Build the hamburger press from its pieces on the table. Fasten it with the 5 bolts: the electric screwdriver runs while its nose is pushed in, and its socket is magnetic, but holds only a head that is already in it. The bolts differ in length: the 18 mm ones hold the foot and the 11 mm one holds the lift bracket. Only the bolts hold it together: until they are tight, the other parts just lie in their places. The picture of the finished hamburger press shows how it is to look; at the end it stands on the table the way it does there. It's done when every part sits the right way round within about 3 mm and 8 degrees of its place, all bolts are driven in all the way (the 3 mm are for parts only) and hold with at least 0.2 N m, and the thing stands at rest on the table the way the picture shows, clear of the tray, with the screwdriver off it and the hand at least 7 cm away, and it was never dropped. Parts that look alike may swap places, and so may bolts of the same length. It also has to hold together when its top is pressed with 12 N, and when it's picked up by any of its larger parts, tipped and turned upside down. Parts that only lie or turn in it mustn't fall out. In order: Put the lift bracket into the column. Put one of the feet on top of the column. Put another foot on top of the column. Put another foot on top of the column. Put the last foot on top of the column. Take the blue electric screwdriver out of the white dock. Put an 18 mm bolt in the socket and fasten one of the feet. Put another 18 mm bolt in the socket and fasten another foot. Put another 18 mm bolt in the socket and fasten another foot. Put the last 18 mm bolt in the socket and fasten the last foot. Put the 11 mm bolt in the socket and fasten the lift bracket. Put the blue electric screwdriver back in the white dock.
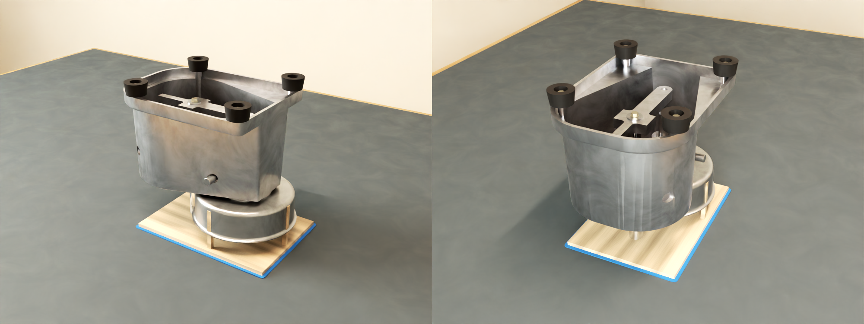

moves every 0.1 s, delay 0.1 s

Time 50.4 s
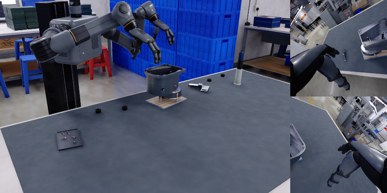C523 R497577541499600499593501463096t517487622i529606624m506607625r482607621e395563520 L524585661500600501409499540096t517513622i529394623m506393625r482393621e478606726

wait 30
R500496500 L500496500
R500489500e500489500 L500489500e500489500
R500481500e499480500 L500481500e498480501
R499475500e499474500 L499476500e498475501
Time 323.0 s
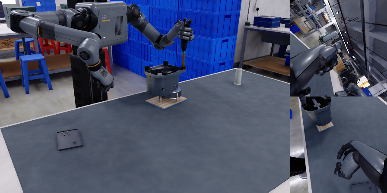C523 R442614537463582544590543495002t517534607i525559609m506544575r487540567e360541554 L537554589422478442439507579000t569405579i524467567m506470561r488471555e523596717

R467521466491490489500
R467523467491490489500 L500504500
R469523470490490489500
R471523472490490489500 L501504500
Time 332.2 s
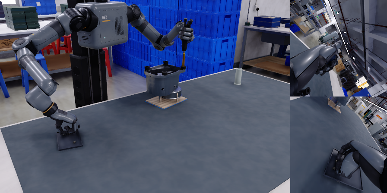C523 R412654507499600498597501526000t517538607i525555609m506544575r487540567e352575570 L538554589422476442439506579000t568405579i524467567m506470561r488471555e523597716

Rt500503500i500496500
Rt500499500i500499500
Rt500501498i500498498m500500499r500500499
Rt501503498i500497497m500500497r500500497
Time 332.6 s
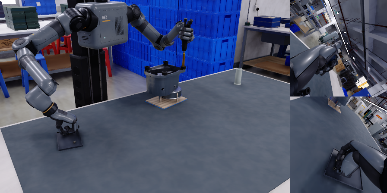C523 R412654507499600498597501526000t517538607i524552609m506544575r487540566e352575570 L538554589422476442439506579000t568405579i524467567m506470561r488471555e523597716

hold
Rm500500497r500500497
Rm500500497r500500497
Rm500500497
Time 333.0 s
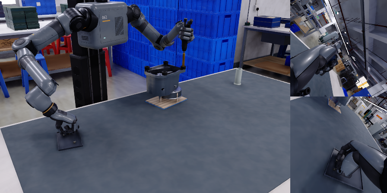C523 R412654507499600498597501526000t517539607i524552609m506544571r487540562e352575570 L538554589422476442439506579000t568405579i524467567m506470561r488471555e523597716

Rm500500497r500501498
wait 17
Ri500496498
hold
hold
hold
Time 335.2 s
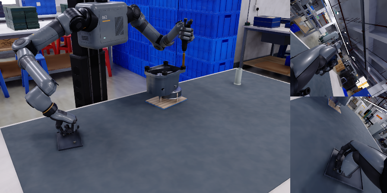C523 R412654507499600498597501526000t517539607i524552609m506544568r487541561e352575570 L538554589422476442439506579000t568405579i524467567m506470561r488471555e523597716

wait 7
R500496500
R500488500
R502479501501501499500e495487498
R506471502504502498500 Le502498501
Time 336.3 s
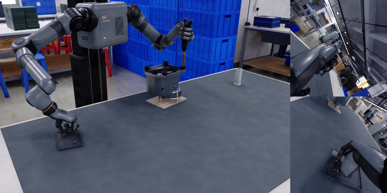C523 R412651507499600498597501526000t517539607i524552609m506544568r487541561e350572570 L538554589422476442439506579000t568405579i524467567m506470561r488471555e523597716

R511470503508504497500
R517472503512506495500
R524475504514508493500
R529477506515509493500
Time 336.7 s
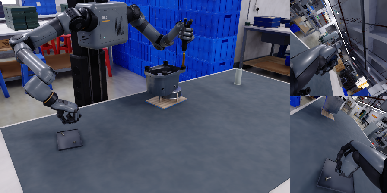C523 R419638509506599512598492518000t517539607i524552609m506544568r487541561e351570568 L538554589422476442439506579000t568405579i524467567m506470561r488471555e523597717

R533479508515509493500 L499494500
R538480509515509493500 L499484501
R541480510516509492500e510506492 L496474500499502498500
R544481512516509492500 L490468499496505496500
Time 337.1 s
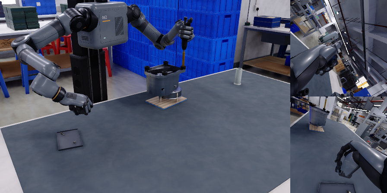C523 R435629513519593533598480501000t517539607i524552609m506544568r487541561e355573565 L537549589422477442439507579000t568405579i524467567m506470561r488471555e526594716

R546483513515508493500 L480466498493508495500e508497484
R548484514515508493500 L467470496491510493500
R547484514514509493500 L458476495491511492500
R546484515514509494500 L453482494491511493500
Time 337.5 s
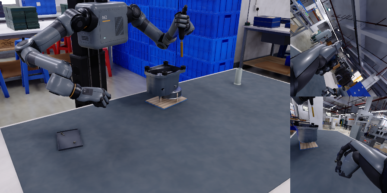C523 R456621519534580550594471483000t517539607i524552609m506544568r487541561e360577562 L526535588413478456451521585000t568405579i524467567m506470561r488471555e528595707

R546484516515509494500e512509495 L451487493491511493500
R546484517515509493500 L451492492491511493500
R545484517515509493500 L450496490490511494500
R543483518515509494500 L450500488490511494500
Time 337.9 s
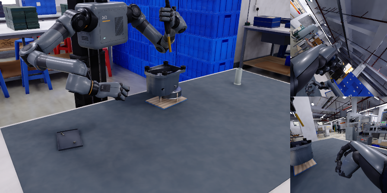C523 R477613526547563561588469464000t517539607i524552609m506544568r487541561e366582560 L503531586405482474469537587000t568405579i524467567m506470561r488471555e525599695

R539482519515509494500e509505497 L452505485490511493500
R536482518515509494500 L457510483489511492500
R532482518515510494500 L467515482490510493500
R527482518515510494500 L480521482492508494500e488501473
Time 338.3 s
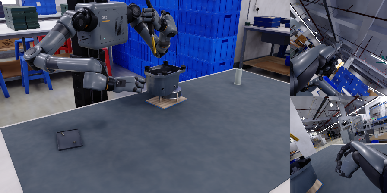C523 R494605534561543567579473446000t517539607i524552609m506544568r487541561e370584559 L482534580401488493488553584000t568405579i524467567m506470561r488471555e517602679

R521480519514509494500 L492522484495505496500e499495484
R515477520512508495500 L500518488498502498500e504494493
R508478518509506497500 L503511493
R502483514 L501505498
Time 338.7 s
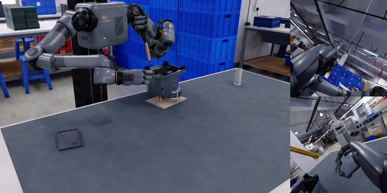C523 R503595542572524565570479431000t517539607i524552609m506544568r487541561e369580557 L479542573400492500495559581000t568405579i524467567m506470561r488471555e517601674

R498489508501500499500 L500501500500500499500
R498495503
R500499501 L500499500
hold
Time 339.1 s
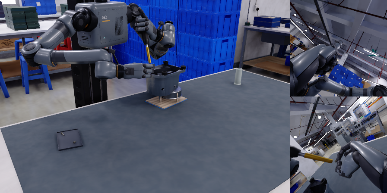C523 R503591545572522565569480430000t517539607i524552609m506544568r487541561e368578557 L479543573400492500496559581000t568405579i524467567m506470561r488471555e517601674

hold
hold
hold
hold
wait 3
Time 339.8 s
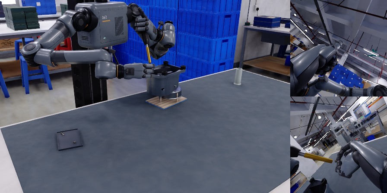C523 R503591545572522565569480430000t517539607i524552609m506544568r487541561e368578557 L479543573400492500496559581000t568405579i524467567m506470561r488471555e517601674

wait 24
R499499502
R499497504500501500500
R499496505499501501500
R499496506 L500499500499500499500
R499497505
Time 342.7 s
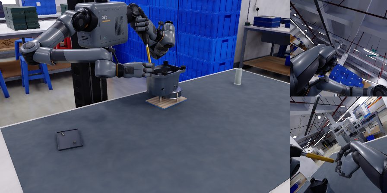C523 R503590546573523565568480430000t517539607i524552609m506544568r487541561e367574555 L479543573400492500496559581000t568405579i524467567m506470561r488471555e516601674

R499497503
hold
R500497501
R500497500 L500500501
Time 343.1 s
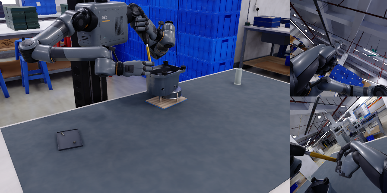C523 R502589547573523565568480430000t517539607i524552609m506544568r487541561e366573555 L479543573400493500496559580000t568405579i524467567m506470561r488471555e517601674

hold
R501498499
hold
R500499499
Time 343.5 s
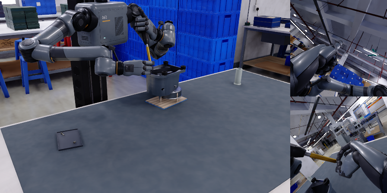C523 R503588547573523565569480430000t517539607i524552609m506544568r487541561e367573555 L479543573400493500496559580000t568405579i524467567m506470561r488471555e517601674

R500499499
R500499499504500501500
R500500500510501503500
R499501501513501505500
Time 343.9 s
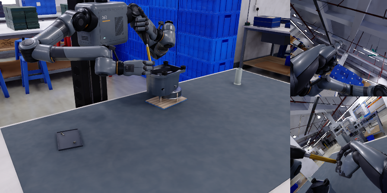C523 R503588546573521566569484429000t517539607i524552609m506544568r487541561e367571554 L479543573400493500496559580000t568405579i524467567m506470561r488471555e516601674

R499502502515500506500
R499502503512504501500
R498502503507511495500
R498501504504514491500 Lr500498496
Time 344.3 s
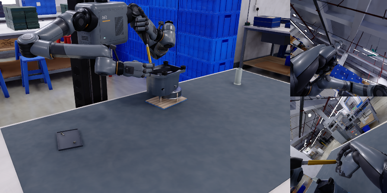C523 R503589547575511565565500424000t517539607i524552609m506544568r487541561e366567553 L479543573400493500496559580000t568405579i524467567m506470561r488471555e517601674

R499501504503515491500
R500501503504515491500e497524513
R500501502504515491500
R500501502504515490500
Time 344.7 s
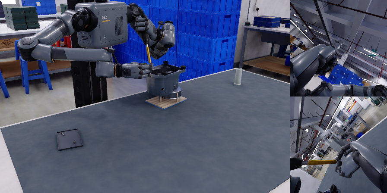C523 R503589548589496546546498411000t517539607i524552609m506544568r487541561e364577558 L479543573400492500496559581000t568405579i524467567m506470561r488471555e517601674

R500501503504515490500
R500501503505515490500
R500501503505515490500e509535528
R501501502504515490500
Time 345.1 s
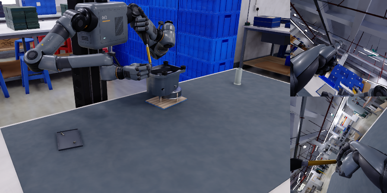C523 R503589548595480524524499403000t517539607i524552609m506544568r487541561e367593570 L479543573400492500496559581000t568405579i524467567m506470561r488471555e517601674

R501500502504515491500
R501500502504515491500t502503499
R501500502504515490500
R501501502504515490500
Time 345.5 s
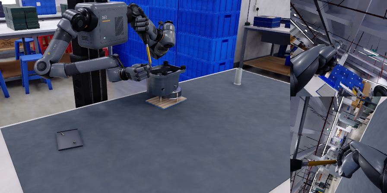C523 R503589548594467503504502400000t517539607i524552609m506544568r487541561e372603580 L479543573400492500496559581000t568405579i524467567m506470561r488471555e517601674

R501500502503515490500
R501499502500512494500
R500498501497507500500
R499498500496503503500t502502499
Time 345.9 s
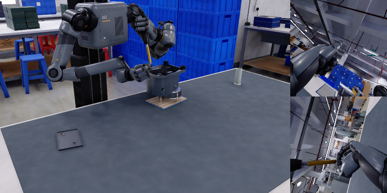C523 R503589548588456482483506402000t517540607i524552609m506544568r487541561e381612591 L480543573400492500496559581000t568405579i524467567m506470561r488471555e517601674

R499499500
R500500500
R500502499
hold
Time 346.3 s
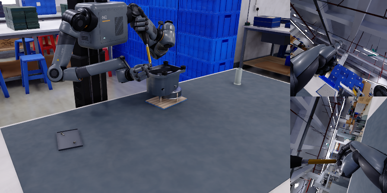C523 R503589548589457482481502402000t517539607i524552609m506544568r487541561e381612591 L479543573400493500496559581000t568405579i524467567m506470561r488471555e517601674

R500501500
hold
hold
hold
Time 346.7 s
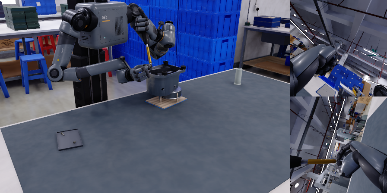C523 R503590548589457482481502402000t517539607i524552609m506544568r487541561e381612591 L479543573400492500496559580000t568405579i524467567m506470561r488471555e516601674

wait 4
R500500500
R500500500500501500500
R500502498499502501500
R500504497497502502500
R500504497497502503500
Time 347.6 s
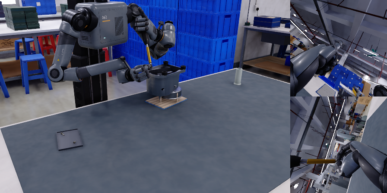C523 R503590547589458481479501402000t517539607i524552609m506544568r487541561e382612591 L479543573400492500496559580000t568405579i524467567m506470561r488471555e516601674

R500503497498502502500
R500501498498501501500
R500501500
R500500501500500500500
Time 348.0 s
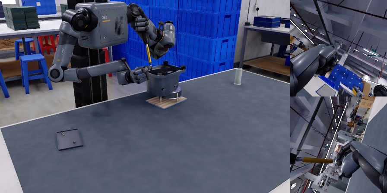C523 R503592546590460480477497403000t517539607i524552609m506544568r487541561e382612591 L479543573400492500496559580000t568405579i524467567m506470561r488471555e516601674

hold
hold
hold
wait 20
R499498501498501502500
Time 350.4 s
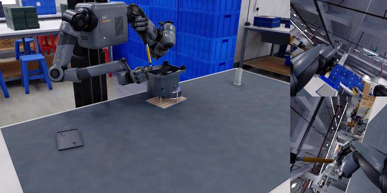C523 R503592546589460480477497403000t518539607i524552609m506544568r487541561e382612591 L479543573400492500496559580000t568405579i524467567m506470561r488471555e516601674

R499496503496503504500
R500494503495504504500
R500494503496504503500
R500495503497502502500
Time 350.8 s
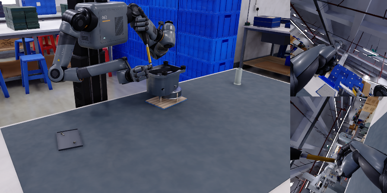C523 R503590547591464478473490404000t518539607i524552609m506544568r487541561e382613591 L479543573400492500496559580000t568405579i524467567m506470561r488471555e516601674

R499496503
hold
R499498500
R499498499
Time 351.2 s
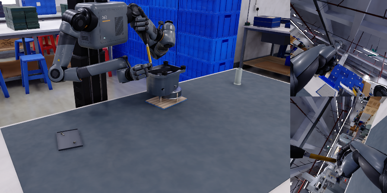C523 R503589548591464478472489405000t517539607i524552609m506544568r487541561e382613592 L479543573400493500496559580000t568405579i524467567m506470561r488471555e517601674

R498498499
R498498499
R498498499
hold
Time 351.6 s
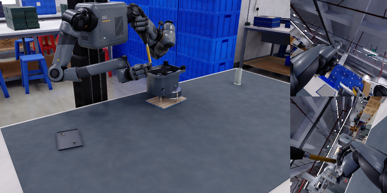C523 R502588547591464478472488405000t517539607i524552609m506544568r487541561e381612591 L479543573400493500496560580000t568405579i524467567m506470561r488471555e517601674

R498499500
R499499500503498498500
R500499501508495495500
R501500502511493492500
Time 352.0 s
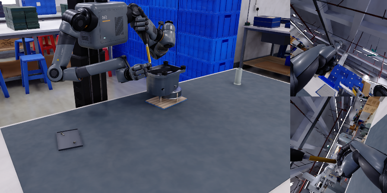C523 R502588547590462479476495403000t517539607i524552609m506544568r487541561e381612592 L479543573400493501496560580000t568405579i524467567m506470561r488471555e516601674

R502500502511493491500
R502500501507490497500
R501500501502487505500
R500500501498485509500
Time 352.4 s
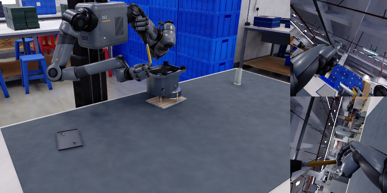C523 R503589548591460489490506401000t517539607i524552609m506544568r487541561e377610589 L480543573400493500496560580000t568405579i524467567m506470561r488471555e517601674

R499499500497484509500
R499499500498484509500
R500499501498484510500 Lr500498496
R500499500497484510500
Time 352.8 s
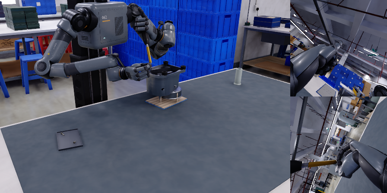C523 R503589548596474513514503401000t517539607i524552609m506544568r487541561e369599575 L479543573400493500496559580000t568405579i524467567m506470561r488471555e517601674

R499499499497485509500
R499500499498485509500
R500499500498484510500
R500499499498484510500
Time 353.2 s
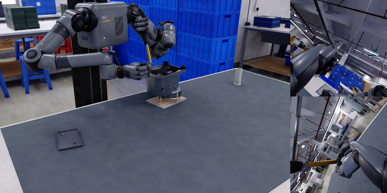C523 R503589548592488536537504407000t517539607i524552609m506544568r487541561e365581561 L479543573400493500496559581000t568405579i524467567m506470560r488471555e517601674

R500499499497485510500
R500499499497485510500
R500499499498485510500
R499499499498485510500
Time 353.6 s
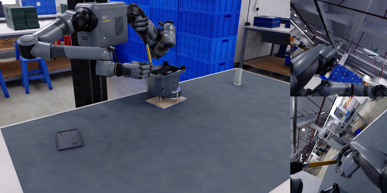C523 R503589548582502557556508418000t517539607i524552609m506544568r487541561e366565552 L479543573400492500496559581000t568405579i524467567m506470560r488471555e517601674

R499499499497485509500
R500499499495489506500e504492496
R500499499493496501500
R500499500494500498500
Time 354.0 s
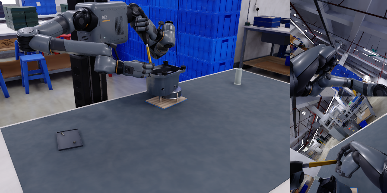C523 R502589548572513568568509427000t517539607i524552609m506544568r487541561e368559549 L480543573400492500495559581000t568405579i524467567m506470561r488471555e516601674

hold
R500500500
R501502499
hold
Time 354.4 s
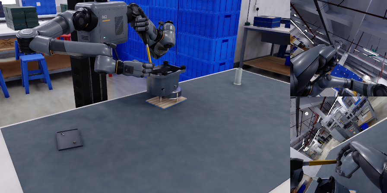C523 R502589548572514568568505427000t518539607i524552609m506544568r487541561e367561550 L479543573400492500496559581000t568405579i524467567m506470560r488471555e516601674

hold
hold
hold
R500501500
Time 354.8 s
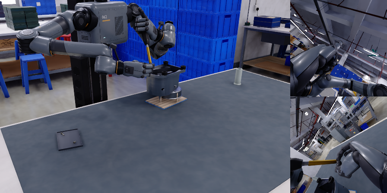C523 R503589548572514567568505426000t518538607i524552609m506544568r487541561e367562550 L479543573400492500496559581000t568405579i524467567m506470560r488471555e516601674

hold
R500500500500499500500
Lr500498496
hold
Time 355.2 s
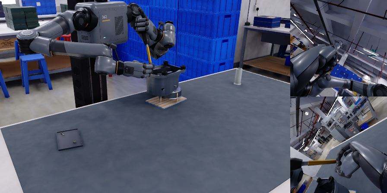C523 R503589548572514568568505427000t518538607i524552609m506544568r487541561e367562550 L479543573400492500496559581000t568405579i524467567m506470560r488471555e516601674

Rt500503499
hold
R500501500t500502499i500498498
Rt501500500i500499500
